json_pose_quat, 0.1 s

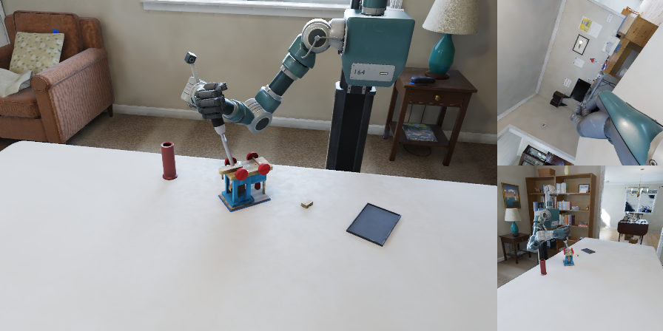R 504 -367 322, 34 91 25, 94 -35 1, 0, tips 35 66 102, 20 41 65, 5 39 66, -10 34 65, -21 30 63. Base. Camera 1397 -190 662, -85 -13 -51, -15 99 1
{"arm": {"position": [0.504, -0.367, 0.322], "rotation": [0.448, -0.502, -0.350, -0.652], "gripper": 0.000, "thumb": [0.035, 0.066, 0.102], "index": [0.020, 0.041, 0.065], "middle": [0.005, 0.039, 0.066], "ring": [-0.010, 0.034, 0.065], "little": [-0.021, 0.030, 0.063]}, "base": [0.000, 0.000, 0.000]}

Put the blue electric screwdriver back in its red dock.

{"arm": {"position": [0.503, -0.367, 0.324], "rotation": [0.447, -0.502, -0.352, -0.651], "thumb": [0.034, 0.067, 0.101], "index": [0.021, 0.045, 0.054], "middle": [0.005, 0.044, 0.055], "ring": [-0.011, 0.041, 0.046], "little": [-0.022, 0.041, 0.048]}}
